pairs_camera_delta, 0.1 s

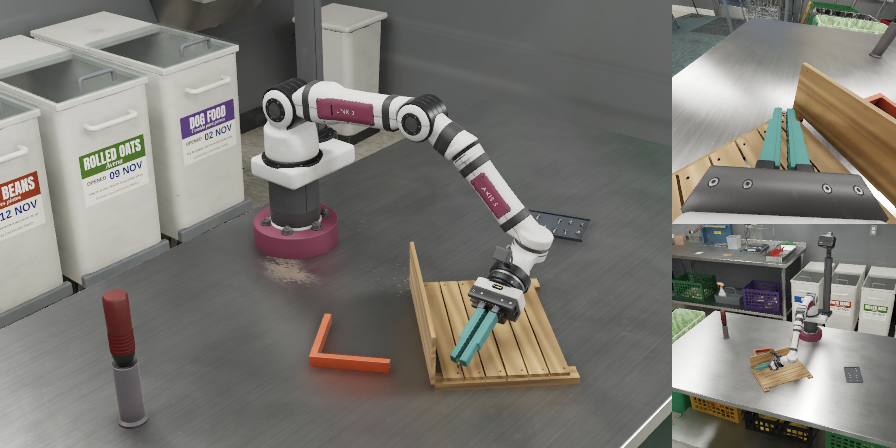R 197 207 1577, -54 72 -43, -79 -26 55, 6. Camera 952, -3 -89 -45

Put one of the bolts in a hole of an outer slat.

position x=+0 y=+2 z=+1 rotation rx=-0.2 ry=+0.1 rz=-0.1 grip=-6
